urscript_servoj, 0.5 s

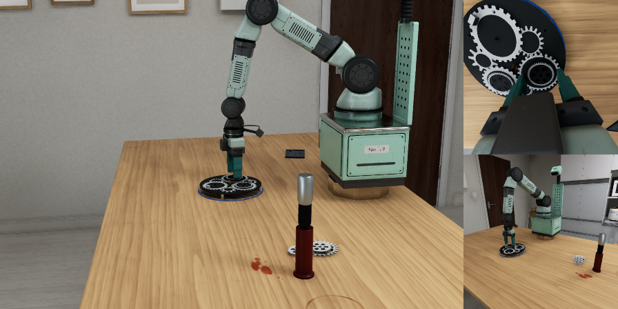R joints 14 51 0 118 3 11 -26, 392 -128 49, 0 1 -100, 15 -99 -1, 64. Camera 613 1656 594, -11 -96 -26, -99 12 -2
servoj([0.2527, 0.8835, 0.0009, 2.0681, 0.0573, 0.1921, -0.4527])
rq_move(82)

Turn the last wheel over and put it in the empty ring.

servoj([0.2298, 0.8578, -0.0016, 2.0838, 0.0640, 0.2022, -0.4379])
rq_move(66)
